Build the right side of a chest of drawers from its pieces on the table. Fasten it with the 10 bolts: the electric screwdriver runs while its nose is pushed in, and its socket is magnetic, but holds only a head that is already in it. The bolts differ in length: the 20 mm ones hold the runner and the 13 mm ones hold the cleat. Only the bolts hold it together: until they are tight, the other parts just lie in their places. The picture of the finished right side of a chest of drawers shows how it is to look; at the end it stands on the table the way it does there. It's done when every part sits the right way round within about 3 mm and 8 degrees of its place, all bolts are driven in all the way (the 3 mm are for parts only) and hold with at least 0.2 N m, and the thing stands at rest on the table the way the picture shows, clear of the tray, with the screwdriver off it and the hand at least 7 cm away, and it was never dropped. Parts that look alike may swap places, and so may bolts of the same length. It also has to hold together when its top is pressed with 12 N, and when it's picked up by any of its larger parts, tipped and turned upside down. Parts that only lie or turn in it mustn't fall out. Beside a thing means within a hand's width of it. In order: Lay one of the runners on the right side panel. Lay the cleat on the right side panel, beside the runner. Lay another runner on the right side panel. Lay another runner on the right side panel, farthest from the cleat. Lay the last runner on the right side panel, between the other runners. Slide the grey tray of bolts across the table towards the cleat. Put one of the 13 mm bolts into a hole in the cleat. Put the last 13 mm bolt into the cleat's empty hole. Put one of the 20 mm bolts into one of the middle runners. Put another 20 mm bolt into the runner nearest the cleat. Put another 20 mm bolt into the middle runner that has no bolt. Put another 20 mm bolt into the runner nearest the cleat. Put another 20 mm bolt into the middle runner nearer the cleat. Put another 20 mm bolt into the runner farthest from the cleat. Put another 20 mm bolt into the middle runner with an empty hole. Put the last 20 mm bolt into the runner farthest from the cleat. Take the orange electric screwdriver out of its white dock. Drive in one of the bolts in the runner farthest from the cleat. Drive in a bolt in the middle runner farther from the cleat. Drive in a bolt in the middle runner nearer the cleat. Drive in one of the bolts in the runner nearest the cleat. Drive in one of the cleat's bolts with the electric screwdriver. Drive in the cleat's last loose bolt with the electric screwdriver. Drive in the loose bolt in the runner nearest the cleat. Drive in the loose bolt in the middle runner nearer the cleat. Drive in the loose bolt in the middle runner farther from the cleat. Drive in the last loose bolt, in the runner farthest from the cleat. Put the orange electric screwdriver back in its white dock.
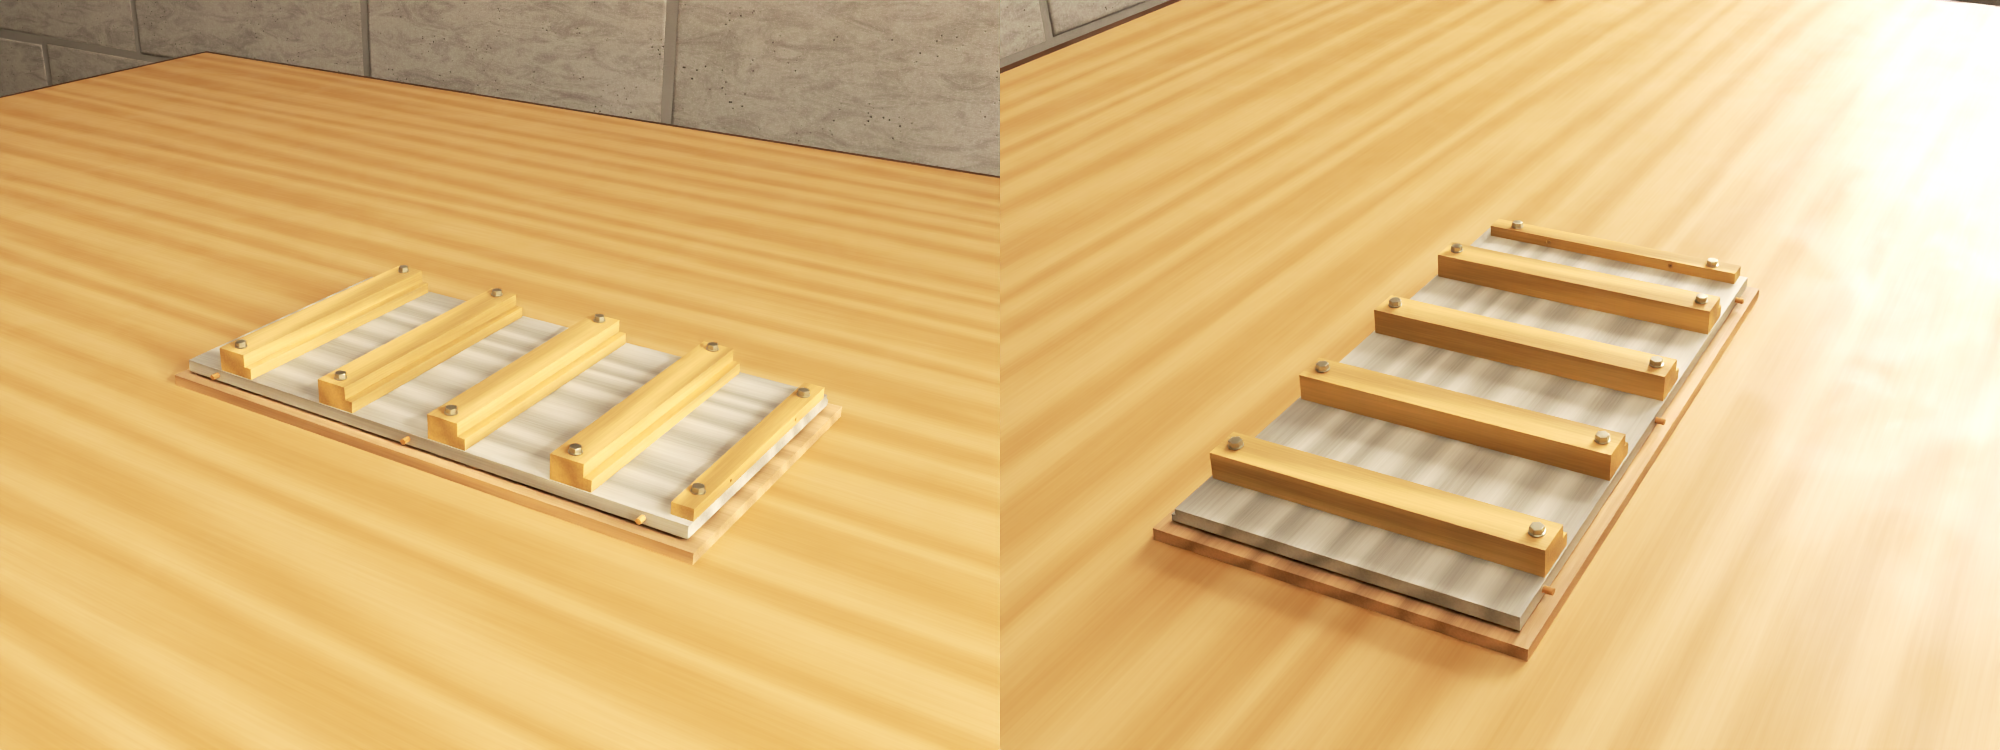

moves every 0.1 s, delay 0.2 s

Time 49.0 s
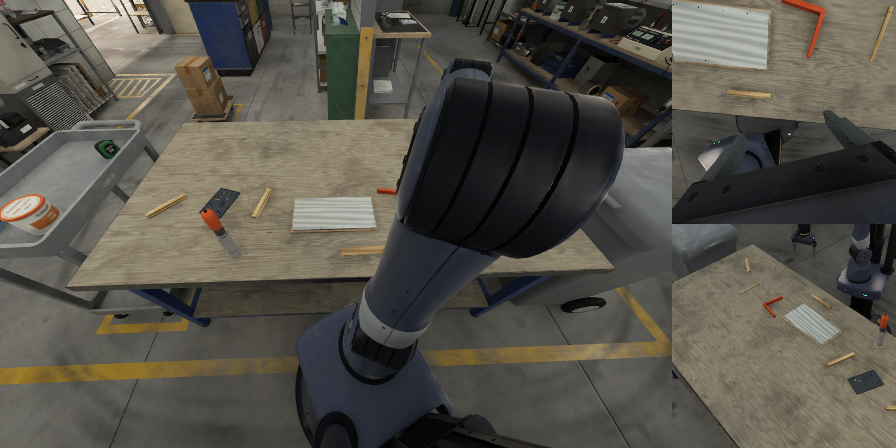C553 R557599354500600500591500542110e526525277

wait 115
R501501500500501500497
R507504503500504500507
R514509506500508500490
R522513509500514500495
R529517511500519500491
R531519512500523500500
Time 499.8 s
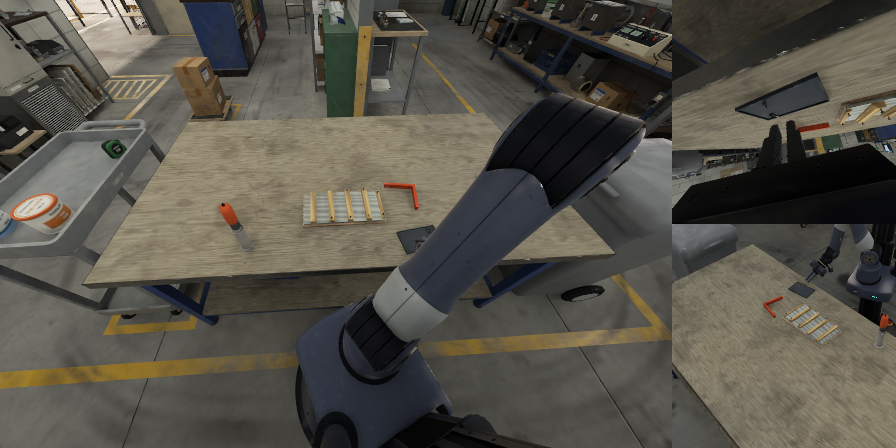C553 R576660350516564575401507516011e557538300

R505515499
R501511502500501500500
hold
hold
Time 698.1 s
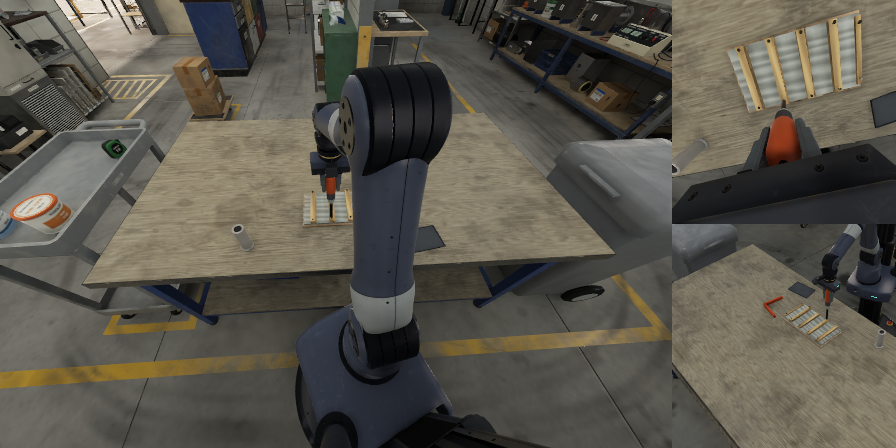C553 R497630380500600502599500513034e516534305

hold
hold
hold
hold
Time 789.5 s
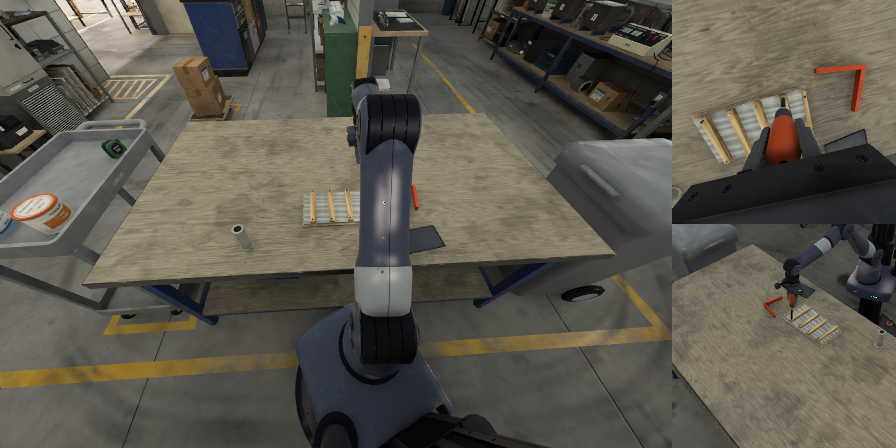C553 R524630417513599497599488510034e519551337

R478508499501500484500
R481509498501500486500
R486508498501500490500
R491506499501500495500
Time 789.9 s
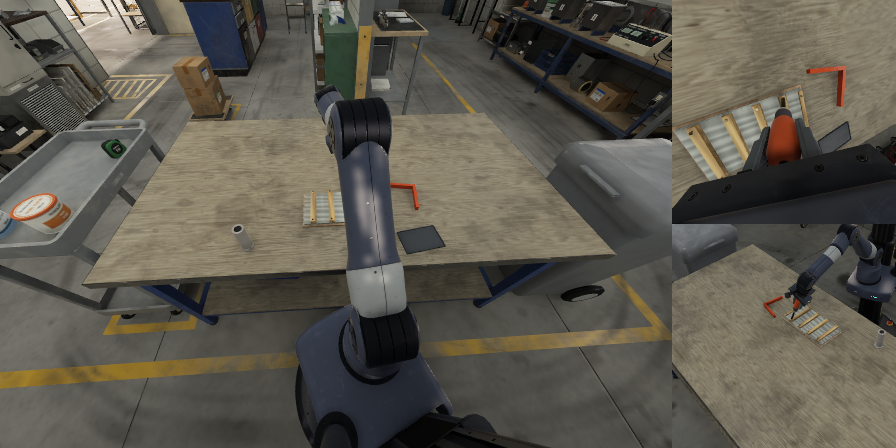C553 R516634417539592499591461512034e512556338

R496502499500500499500
R498499499
R496494499
R493488500
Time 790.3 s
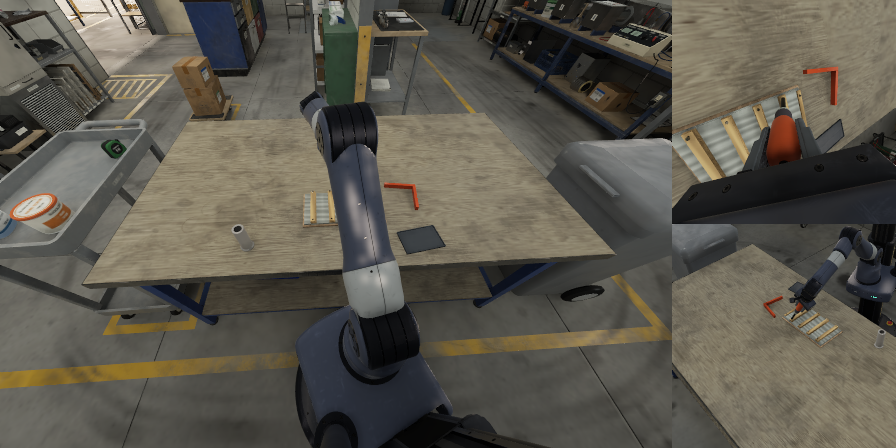C553 R512635416547588500588453511034e506558339

R494484500500500504500
R497483501500500512500
R502484501499500518500
R507487501499500520500
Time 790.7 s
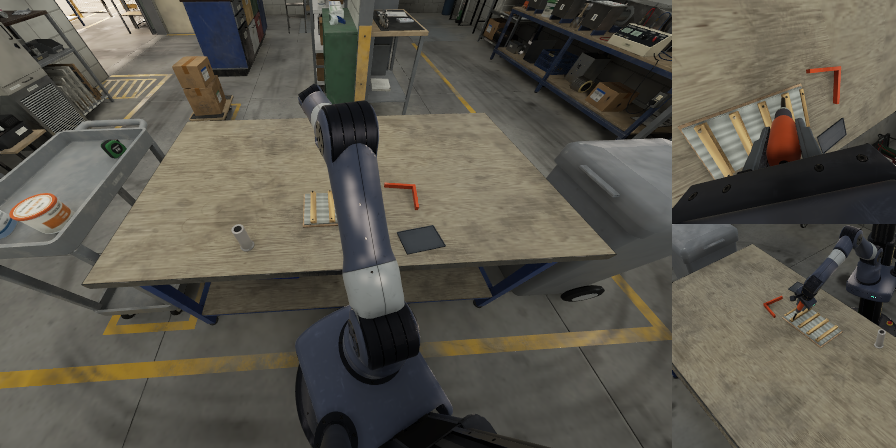C553 R510631416541591499590459512034e506557338

R508490502499500520500
R506495502499500517500
R503498501499500514500
R501498500500500510500
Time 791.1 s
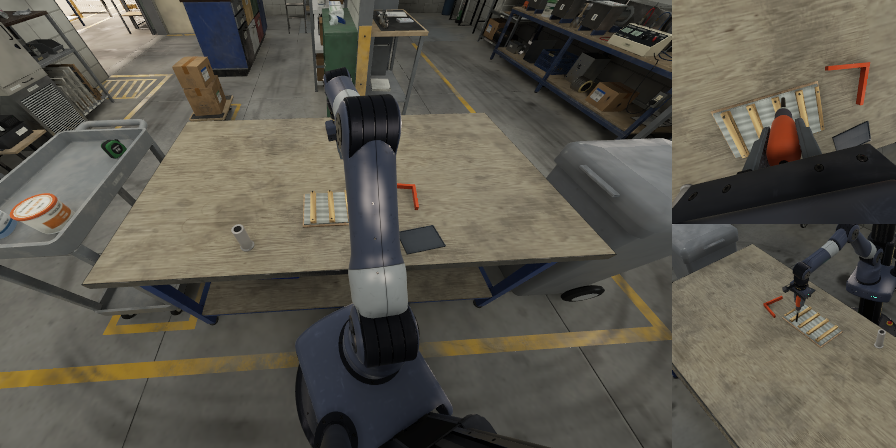C553 R512626417513599497598487512034e515554336

R500498500500500506500
R500499499500500503500
R500499499
hold
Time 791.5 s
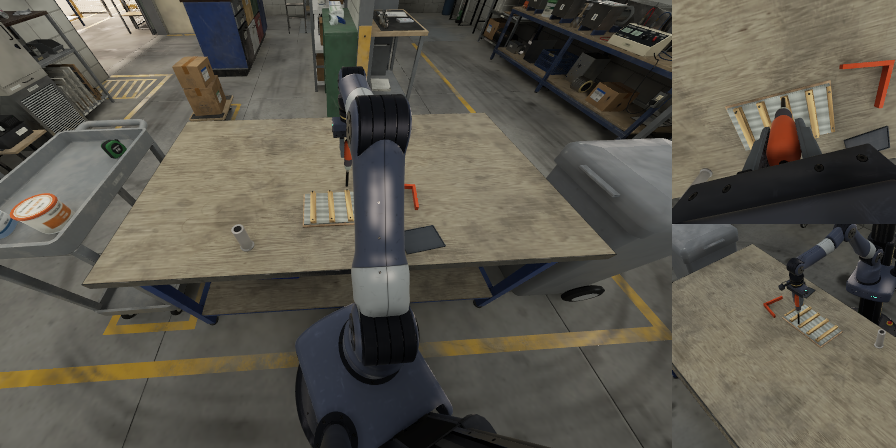C553 R510624418500600497599500510034e516552337

hold
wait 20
R501500497
R502502494
R503504493
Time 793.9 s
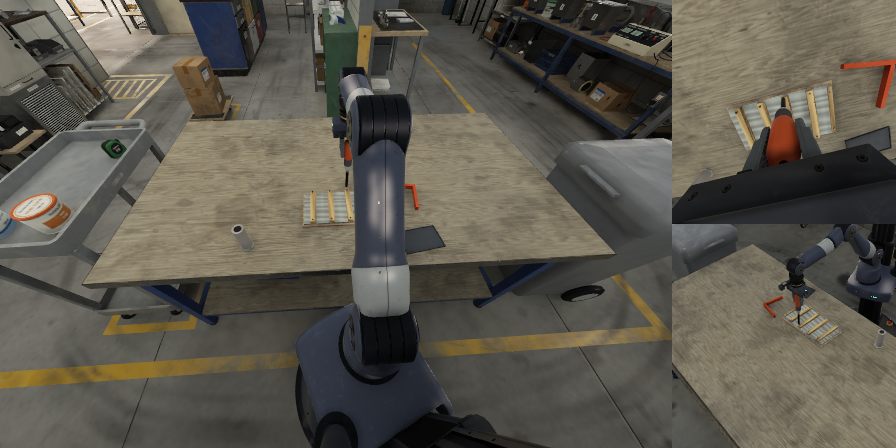C553 R512626418500600497599501512034e519554337

R502504496
R501504498
R500504499
R500504499
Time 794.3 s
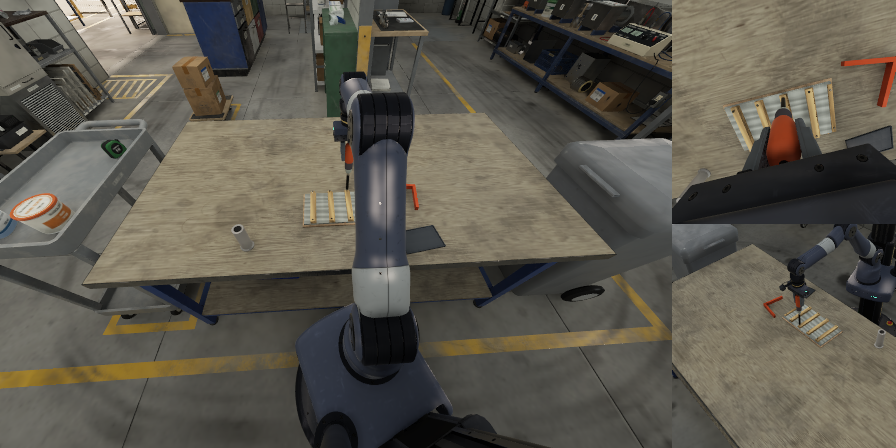C553 R513629416500600497599501512034e519553335

R501505499
R501504499
hold
R500504499
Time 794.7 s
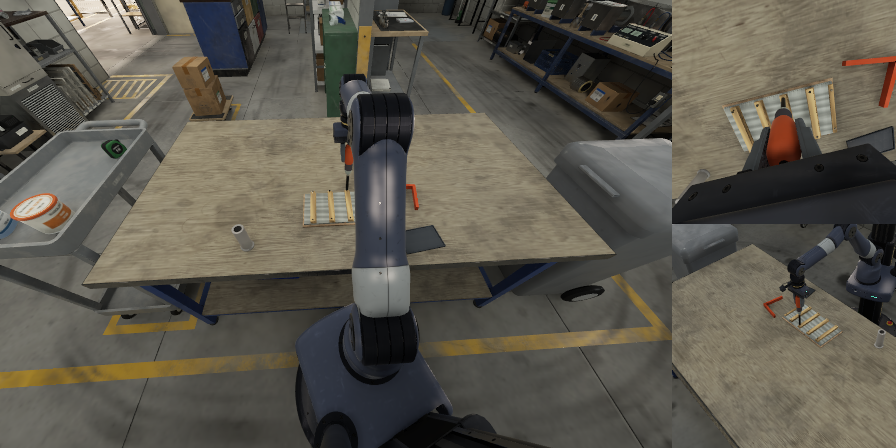C553 R513630416499600496599501512034e519553336

hold
hold
R501503500
hold
